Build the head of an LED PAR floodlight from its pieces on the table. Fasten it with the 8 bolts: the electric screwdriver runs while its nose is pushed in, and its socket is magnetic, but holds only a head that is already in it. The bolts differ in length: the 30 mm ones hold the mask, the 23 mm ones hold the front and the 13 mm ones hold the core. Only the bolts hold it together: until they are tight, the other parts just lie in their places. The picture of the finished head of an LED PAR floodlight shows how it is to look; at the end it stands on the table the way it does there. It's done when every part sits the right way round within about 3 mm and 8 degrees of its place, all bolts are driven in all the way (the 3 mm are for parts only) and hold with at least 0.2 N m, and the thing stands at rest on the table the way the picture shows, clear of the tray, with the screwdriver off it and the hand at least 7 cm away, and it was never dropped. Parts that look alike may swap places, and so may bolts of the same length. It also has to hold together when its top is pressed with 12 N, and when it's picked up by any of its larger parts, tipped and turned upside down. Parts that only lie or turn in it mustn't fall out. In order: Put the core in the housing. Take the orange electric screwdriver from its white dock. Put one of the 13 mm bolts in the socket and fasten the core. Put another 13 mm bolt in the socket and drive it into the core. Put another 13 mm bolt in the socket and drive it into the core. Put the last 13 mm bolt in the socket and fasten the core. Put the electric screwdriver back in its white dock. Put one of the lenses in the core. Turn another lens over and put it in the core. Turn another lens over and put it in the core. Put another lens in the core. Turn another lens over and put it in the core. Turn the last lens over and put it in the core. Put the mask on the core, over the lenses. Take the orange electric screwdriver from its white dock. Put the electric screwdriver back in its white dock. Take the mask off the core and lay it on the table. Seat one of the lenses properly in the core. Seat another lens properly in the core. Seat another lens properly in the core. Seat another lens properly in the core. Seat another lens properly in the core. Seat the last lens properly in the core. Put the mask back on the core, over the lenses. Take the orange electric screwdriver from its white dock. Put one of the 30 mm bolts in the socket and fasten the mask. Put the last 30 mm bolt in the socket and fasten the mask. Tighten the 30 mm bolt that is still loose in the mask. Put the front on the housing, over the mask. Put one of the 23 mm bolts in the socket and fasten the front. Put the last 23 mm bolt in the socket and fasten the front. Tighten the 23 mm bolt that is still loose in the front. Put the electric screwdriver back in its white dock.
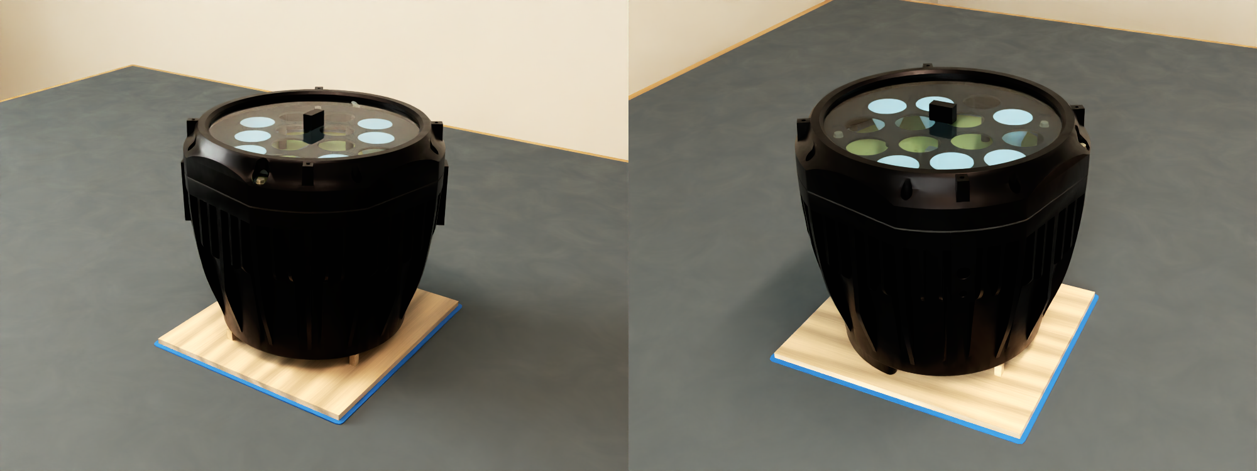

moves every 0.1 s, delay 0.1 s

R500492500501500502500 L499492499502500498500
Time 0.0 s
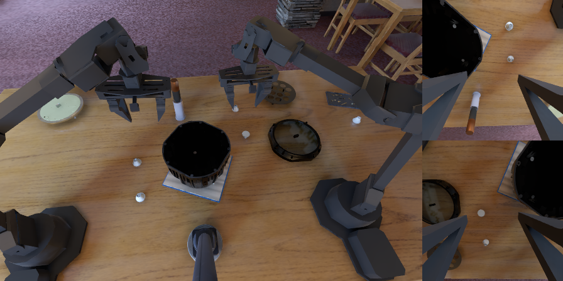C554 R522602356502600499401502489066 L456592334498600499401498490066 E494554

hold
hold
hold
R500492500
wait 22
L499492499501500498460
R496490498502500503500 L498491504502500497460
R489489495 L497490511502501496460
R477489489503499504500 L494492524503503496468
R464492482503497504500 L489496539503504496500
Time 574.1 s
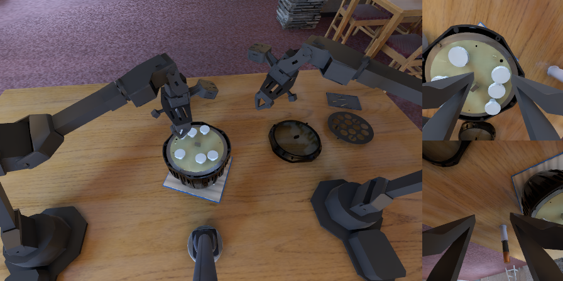C554 R535602361474593527434503425045 L475610339506600495461507592049 E494554

L499488458501493497497
L499500471501496497500
L499506485
L499506494502498497500
L500502496
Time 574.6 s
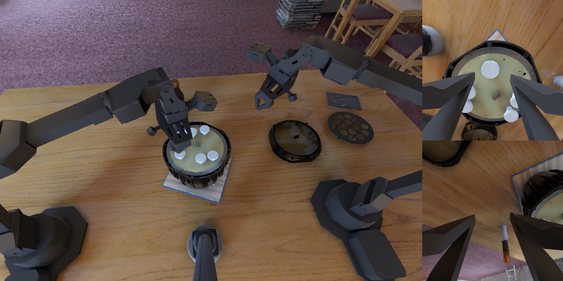C554 R535602361474593527434503425045 L475611326506600494454508589046 E494554

L501496496
hold
hold
L500487497
hold
hold
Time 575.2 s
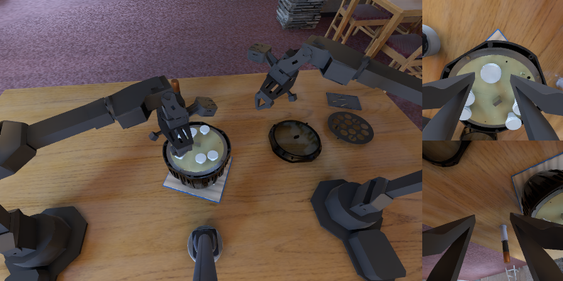C554 R535602361474593527434503425045 L476615326506600495454507588046 E494554

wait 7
L500488497
L501494497
L502499496
L502504496
L502504496
L501500497
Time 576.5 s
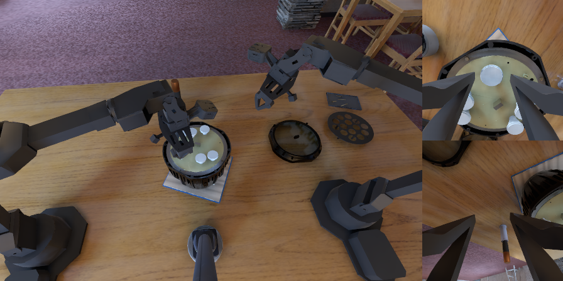C554 R535602361474593527434503425045 L476618326506600495454507588046 E494554

L501494498501500497496
hold
L500489498501500497496
hold
L500489498501500497496
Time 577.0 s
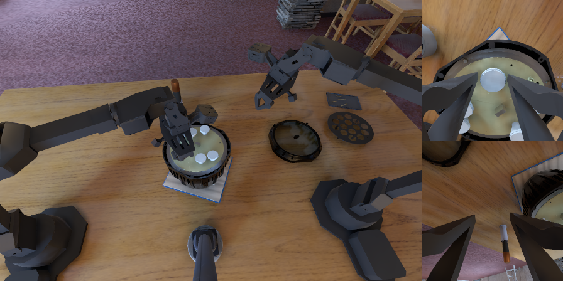C554 R535602361474593527434503425045 L476620325506600495454508588038 E494554

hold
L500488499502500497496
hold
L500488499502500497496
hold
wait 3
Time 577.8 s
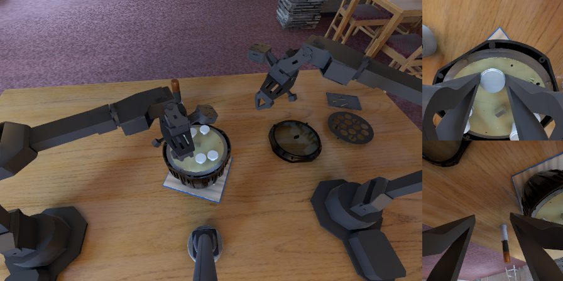C554 R535602361474593527434503425045 L476621325506600495454508588031 E494554

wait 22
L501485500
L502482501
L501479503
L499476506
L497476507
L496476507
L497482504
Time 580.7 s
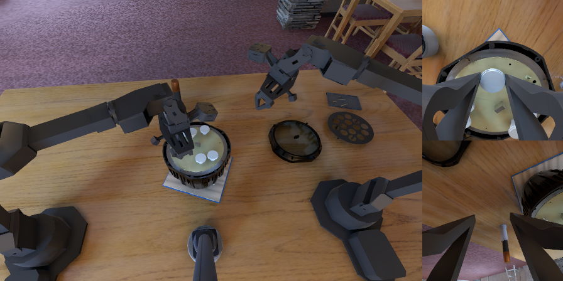C554 R535602361474593527434503425045 L476618326505600494454508588031 E494554

L500489500
L502491498
hold
hold
L500488497
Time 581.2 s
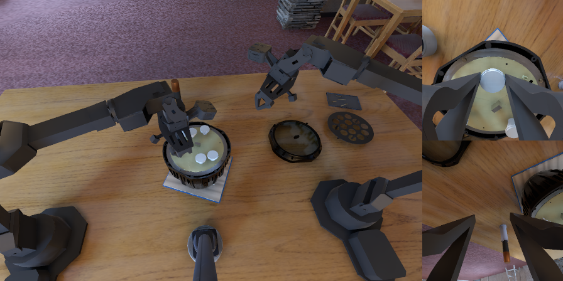C554 R535602361474593527434503425045 L475618326506600495453508588031 E494554

hold
hold
hold
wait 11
L501490497
L502493497
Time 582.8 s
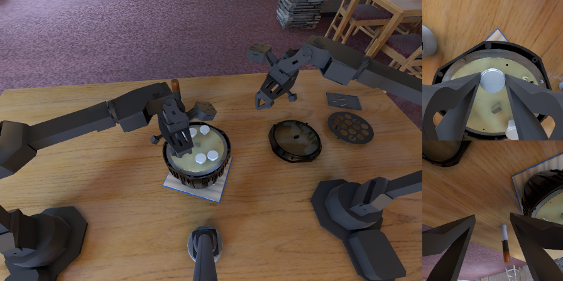C554 R535602361474593527434503425045 L475619326506600494453508588031 E494554

L502494497
L502493497
hold
L501490497
hold
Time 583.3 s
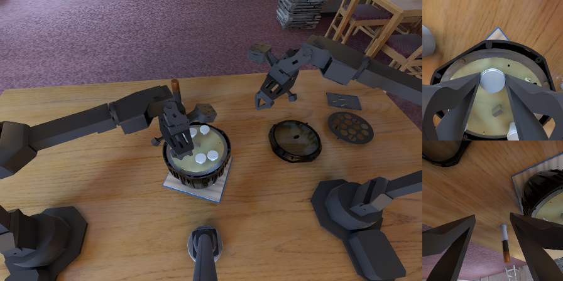C554 R535602361474593527434503425045 L476621326506600495453508588031 E494554

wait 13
L501489497501500497515
L501489497501500497514
hold
hold
hold
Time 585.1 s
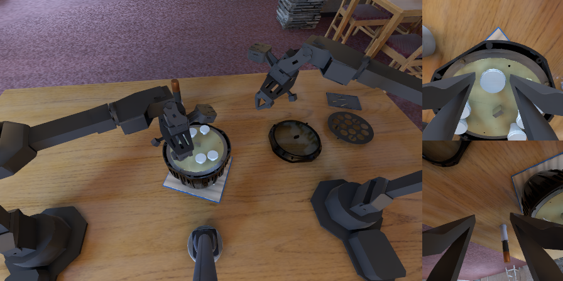C554 R535602361473593527434503425045 L476621326506600495453508588045 E494554

hold
hold
hold
hold
hold
hold
hold
hold
hold
hold
hold
hold
L501488498
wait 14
L501487498
L502482499502500496500
L502478500
L502473501
L502469502
L503470505502501496500
L506469510502502497500
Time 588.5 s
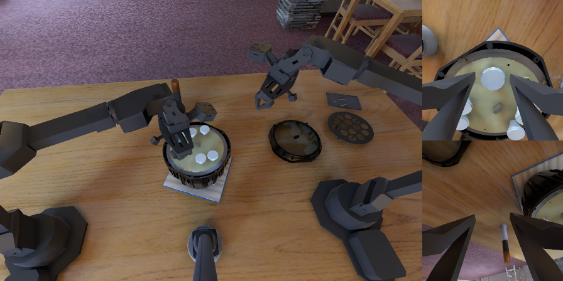C554 R535602361473593527434503425045 L476618326506600494454508588045 E494554

L511466519502504497500
L515465530502506497504
L518466541503508496500
L518472545504509496497
L513484543503508497500
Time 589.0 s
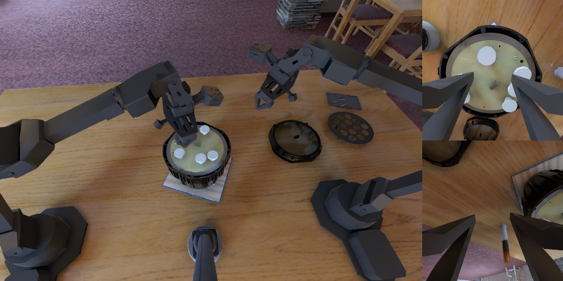C554 R535602361473593527434503425045 L480609333507600495460507591049 E494554

L508494535503507498500
L502500524
L499502515
L498505508
L497507505
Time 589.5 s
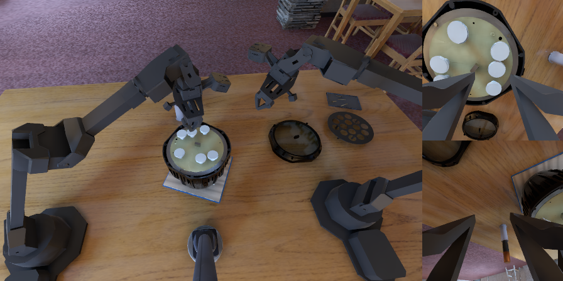C554 R535602361473593527434503425045 L484609345508600496468506595046 E494554

L497502503
L496492502502500497500
hold
hold
hold
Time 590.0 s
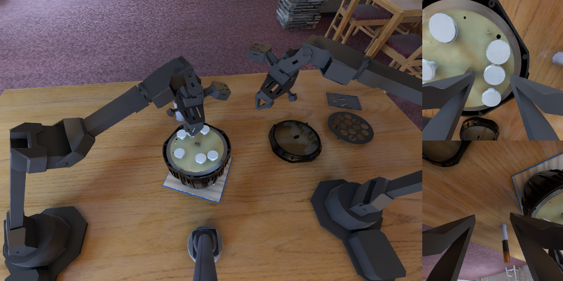C554 R535602361473593527434503425045 L484616346506600495468506595046 E494554

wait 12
L497483502
L497487503
L497491505
L497495505
L497495504
L497492502
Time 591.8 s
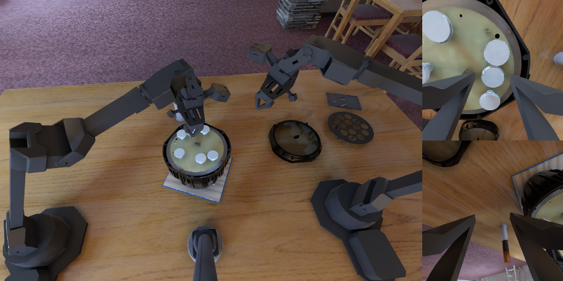C554 R535602361473593527434503425045 L484618347506600495468507595046 E494554

L497487501503500496496
hold
L498482501503500496496
L498481502
L498481502502500497496
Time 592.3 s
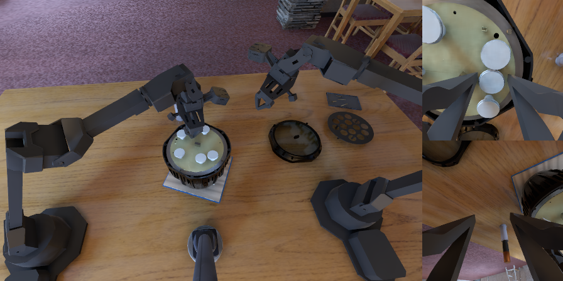C554 R535602361473593527434503425045 L484621347506600495468506595038 E494554

hold
L498481502503500496496
L499482503503500496500
L499483502503500496496
hold
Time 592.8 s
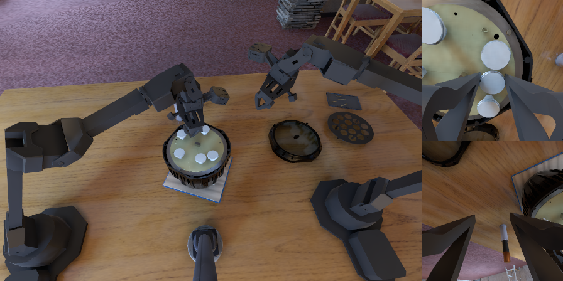C554 R535602361473593527434503425045 L483621347506600495468506595031 E494554

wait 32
L499482502
L500482503
L500480504
L500478506
L500480504
L501485501
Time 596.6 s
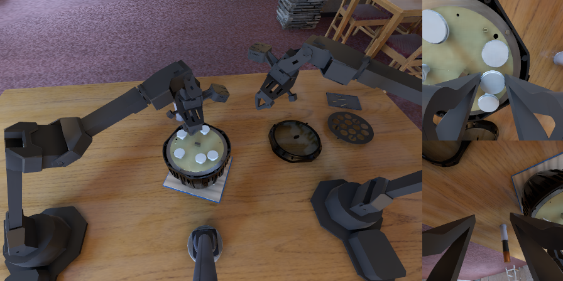C554 R535602361473593527434503425045 L483618347507600496468506595031 E494554

L501489499
L502490499
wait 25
L501490498
L501491498
L502493497
L502493497
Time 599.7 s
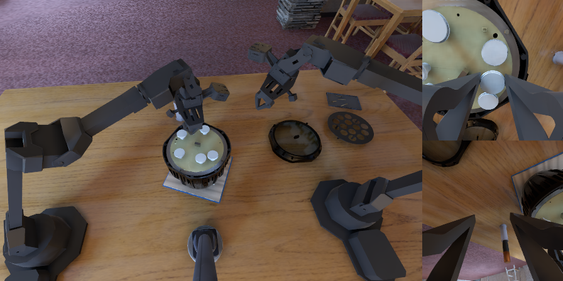C554 R535602361473593527434503425045 L484618347507600496468506595031 E494554

L502493496
L502492496
L502491496
L502489497
hold
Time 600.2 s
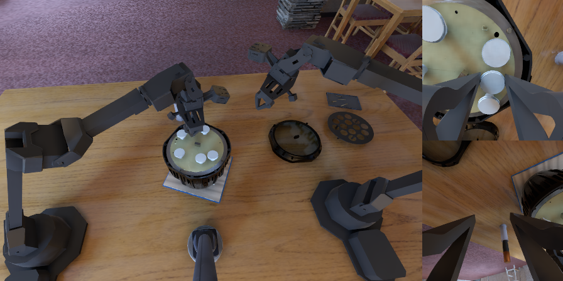C554 R535602361473593527434503425045 L484620347507600496468506595031 E494554

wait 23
L502486499
L502484500
L500481503
L499481505
L499485502
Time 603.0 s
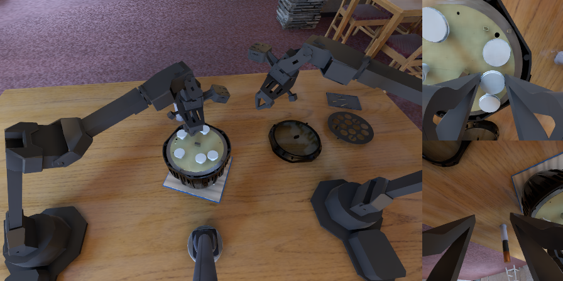C554 R535602361473593527434503425045 L484618346507600496468506595031 E494554

L499488499
hold
hold
L500487499
hold
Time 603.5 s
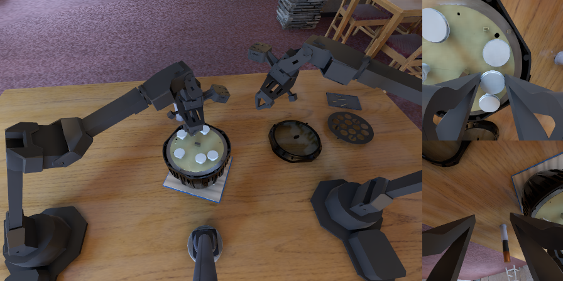C554 R535602361473593527434503425045 L484619346507600496468506595031 E494554

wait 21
L500487499
L501488498
L501489498
L501489497
hold
L500487497
hold
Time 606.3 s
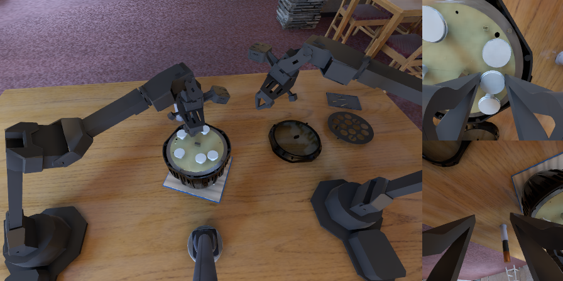C554 R535602361473593527434503425045 L484620347507600496468506595031 E494554

hold
hold
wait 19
L501483498502500497515
L501483498502500497514
hold
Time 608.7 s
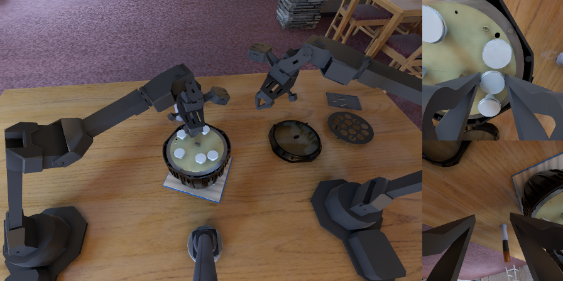C554 R535602361473593527434503425045 L484621346506600495468506595040 E494554

hold
hold
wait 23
L502484499503500496496
hold
L502484498502500496496
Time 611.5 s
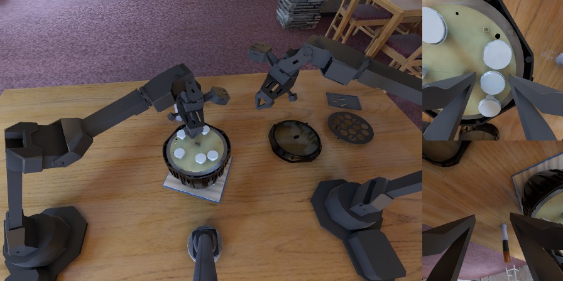C554 R535602361473593527434503425045 L484620346506600495468506595041 E494554

L501484498502500497500
L500484498502500497496
hold
L501484498502500497496
hold
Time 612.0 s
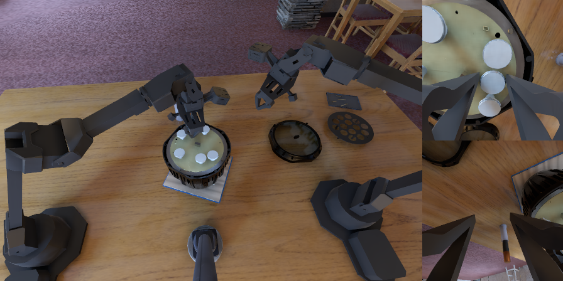C554 R535602361473593527434503425045 L484621346506600495468506595031 E494554

L501484498502500497496
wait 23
L502483499
L502482500
L502480503
L501480507
hold
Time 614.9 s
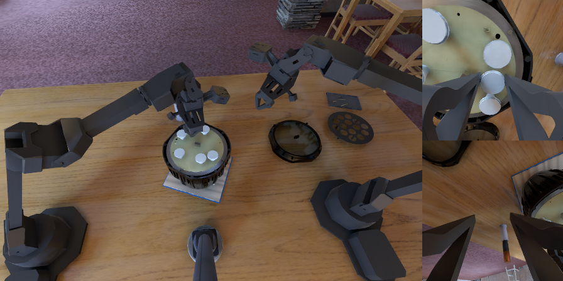C554 R535602361473593527434503425045 L484619346507600496468506595031 E494554

L501489503
L502491500
hold
hold
hold
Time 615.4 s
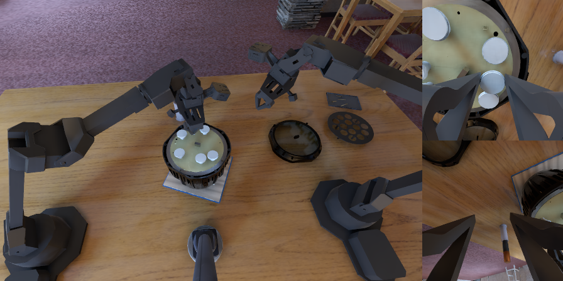C554 R535602361473593527434503425045 L484618347507600496468506595031 E494554

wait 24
L501491498
L501491497
L501491496
L501491495
L501491495
L501490496
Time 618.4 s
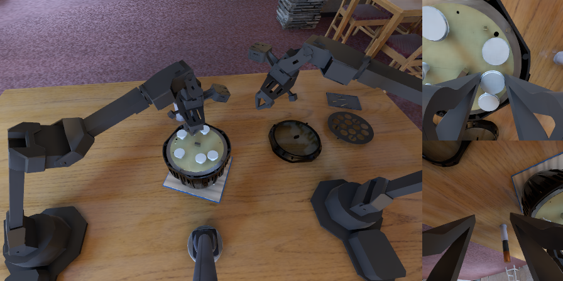C554 R535602361473593527434503425045 L484619347507600496468506595031 E494554

hold
L500486497
hold
hold
hold
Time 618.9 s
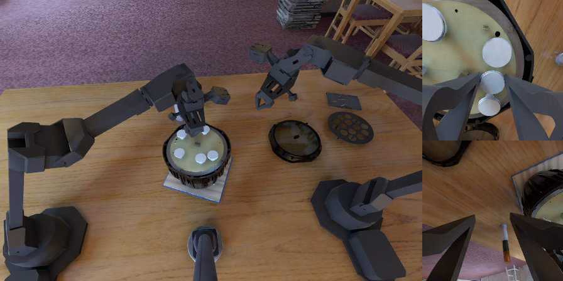C554 R535602361473593527434503425045 L484620346506600495468506595031 E494554

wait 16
L500483497502500497514
hold
hold
hold
hold
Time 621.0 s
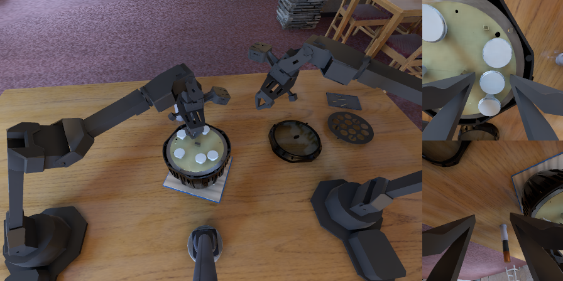C554 R535602361473593527434503425045 L484620346506600495468506595045 E494554

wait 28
R501492503501501502500
R505492509501503502500
R512492518501506502500
R521492529502511502500
R532493538502514502500
R543492545502518502500
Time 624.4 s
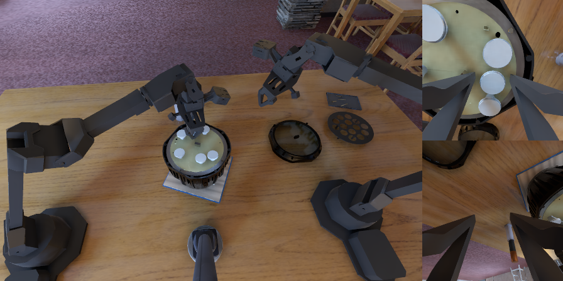C554 R540602367476593529428503430045 L484620346506600495468506595045 E494554

R552492549502521502500
R558493549501522502500
R560492546502522502500
R562492542502522502500
R561491537502521501500
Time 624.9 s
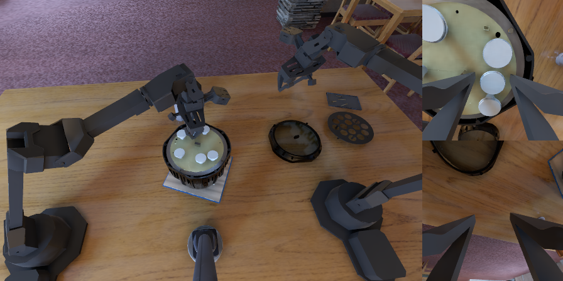C554 R563603384485593534411502454045 L484620346506600495468506595045 E494554

R557492531502520501500
R550492525502517501500
R539492518502513501500
R526491513
R514491508503505501500
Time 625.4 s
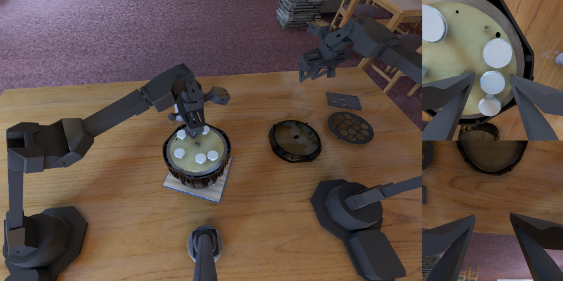C554 R582603393493593536403502474045 L484620346506600495468506595045 E494554

R506491505503502501500
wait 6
L502485498
L503487499
L503486500502500498500
L503481500
L503477498
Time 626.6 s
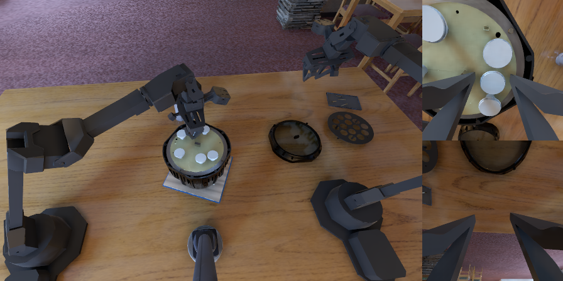C554 R583603393493593536403502475045 L484620346506600495468506595045 E494554

L503473496
L506470489501500498500
L510466479
L513462464501499497500
L515458449501498496504
